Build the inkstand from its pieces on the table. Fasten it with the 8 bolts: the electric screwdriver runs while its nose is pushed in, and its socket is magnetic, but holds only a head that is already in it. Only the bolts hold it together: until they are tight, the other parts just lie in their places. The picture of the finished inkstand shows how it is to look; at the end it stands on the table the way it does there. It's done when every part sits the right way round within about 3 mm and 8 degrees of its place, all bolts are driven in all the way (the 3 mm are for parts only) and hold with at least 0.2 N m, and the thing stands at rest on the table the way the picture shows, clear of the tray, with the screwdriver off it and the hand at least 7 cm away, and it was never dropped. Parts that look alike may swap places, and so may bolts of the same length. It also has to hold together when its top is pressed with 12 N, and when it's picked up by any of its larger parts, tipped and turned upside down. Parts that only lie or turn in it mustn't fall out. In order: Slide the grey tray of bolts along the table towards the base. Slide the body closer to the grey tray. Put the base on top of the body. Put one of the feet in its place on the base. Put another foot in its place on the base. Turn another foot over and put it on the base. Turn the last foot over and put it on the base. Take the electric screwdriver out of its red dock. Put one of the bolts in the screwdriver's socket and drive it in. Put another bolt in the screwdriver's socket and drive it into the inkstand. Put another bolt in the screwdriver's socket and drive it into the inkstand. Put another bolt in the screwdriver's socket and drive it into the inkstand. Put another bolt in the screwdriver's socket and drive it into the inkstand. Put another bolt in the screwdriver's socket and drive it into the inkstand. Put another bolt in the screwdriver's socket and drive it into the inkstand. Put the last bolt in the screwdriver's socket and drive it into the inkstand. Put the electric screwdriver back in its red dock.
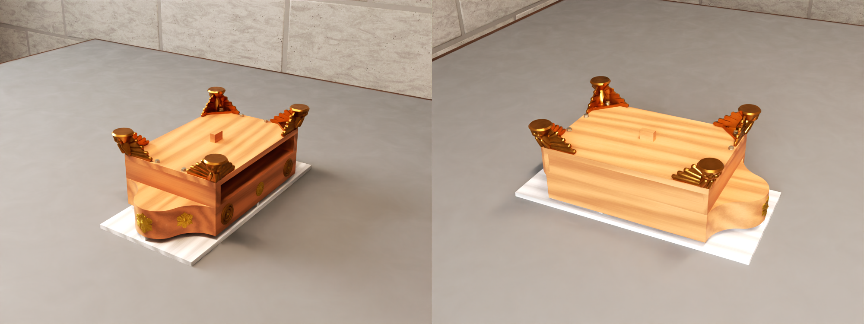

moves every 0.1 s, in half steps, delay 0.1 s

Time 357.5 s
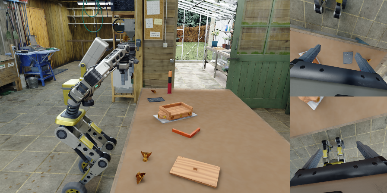C519 R467584572500600500493500400110e430562520 L473589662500600500507500600110e445568720

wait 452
R500494500 L500494500
R500482500e500482500 L500482500e500482500
R500468500e500466498 L500468500e500466502
R500456500e500454498 L500456500e500454502
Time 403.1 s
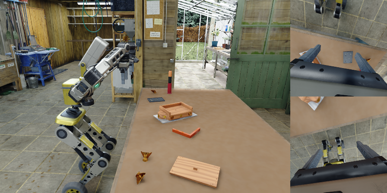C519 R467581572500600500493500400110e430561520 L473587662500600500507500600110e445566720

R500448500e500448498 L500448500e500448500
R500440500e500438500 L500440500e500438500
R500436500e502432498 L500436500e502432502
R500436500e504430494 L500436500e504432504
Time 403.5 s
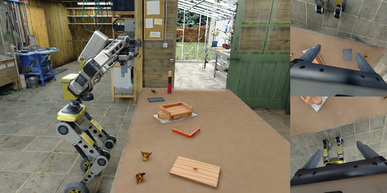C519 R467569572500600500493500400110e429550521 L473574662500600500507500600110e445555720

R500438500e505430492 L500438500e507432508
R500444500e509434487 L500444500e509436509
R500452500e511440485 L500452500e513442511
R500464500e513452483 L500464500e513454513
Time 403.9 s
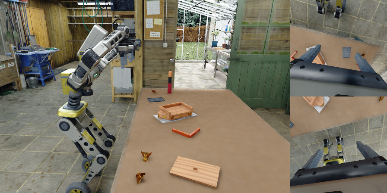C519 R467556572500600500493500400110e428537522 L473562662500600500507500600110e444542718

R500478500e513466483 L500480500e513468513
Re511482485 Le511484511
hold
hold
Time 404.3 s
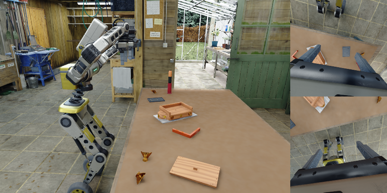C519 R467552572500600500493500400110e429531520 L473558662500600500507500600110e445536720

R500500500
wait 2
L500498500
B500500497
R498500494500502500500 L502498494500502500500 B500500490
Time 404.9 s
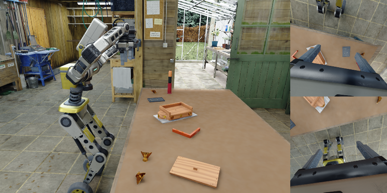C519 R467552572500600500493500400110e430531520 L473558662500600500507500600110e446536720

R493500486500504500500 L505500486500504500500 B500500481
R486500479500506500500e481498485 L508500477500506500500 B500500472
R484498477500508500500 L510500473500508500500 B500500463
R484498477500508500500e475498484 L508500473500508500500 B500500455
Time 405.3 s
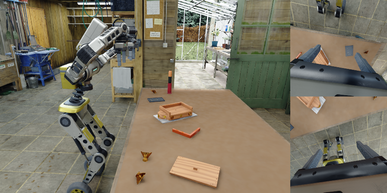C519 R462552565500600500485500401110e422531516 L476558654500600500515500599110e452535714

R484500479500508500500 L506500475500508500500 B500500448
R483500483500506500500 L504500476500506500500 B500500442
R483500483500506500500e477500492 L502500478500506500500 B500500436
R485498485500506500500 L500500480500506500500 B500500431
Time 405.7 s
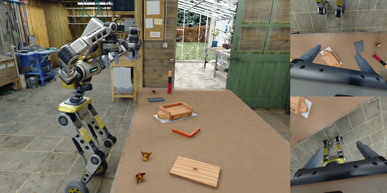C519 R446552548500600500462500407110e393531507 L480558631500600500538500593110e470534692

R487500489500506500500 L501498482500506500500 B500500427
R487500491500504500500e484498497 L501498484 B500500423
R487500493500504500500 L499500486500504498500 B500500420
R490498495 L497502490 B500500418
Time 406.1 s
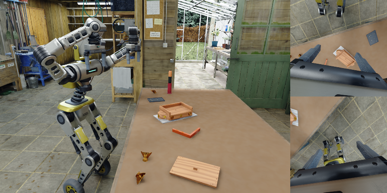C519 R428552534500600500442500419110e370531506 L480558608500600500558500582110e481534672

R492500497500502500500 L497500492500502500500 B500500418
R496500498 B500500418
B500500419
L500500502 B500500421
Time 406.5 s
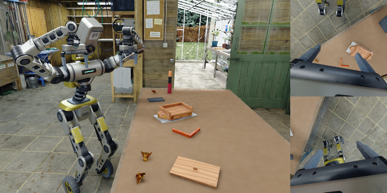C519 R402552525501600500423500437110e340532512 L472558582500600500577500563110e489534644

R504500502 L502500504 B500500424
R510500501500498500500 L505500508500498500500 B500500428
R512500501500496500500 L507500510500496500500 B500500434
R514500501500496502500 L509500511498496500500 B500500439
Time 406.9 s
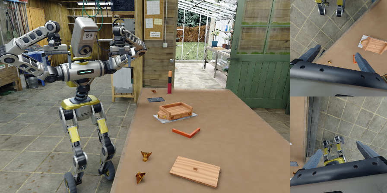C519 R380552522501600500410500456110e316531524 L461558562500600500590500545110e492534619

R516498501500496502500 L509500513500496500500 B500500445
R518498499500494500500 L511500515500494500500 B500500452
R522500498500494500500e519502489 L515500515500494500500 B500500460
R524500498500494500500 L517500517500494500500 B500500468
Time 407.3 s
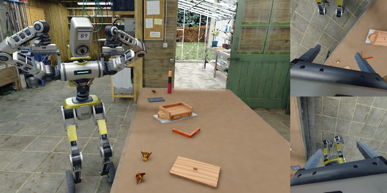C519 R366552523500600500405500468110e304530535 L451558552500600500595500532110e492535603

R526500496500492500500 L517500519500494500500 B500500476
R526500496500492500500e523502486 L517500519500492500500 B500500485
R526500496500492500500 L519500519500492500500 B500500493
R526500496500494500500 L519500519500492500500 B505500499
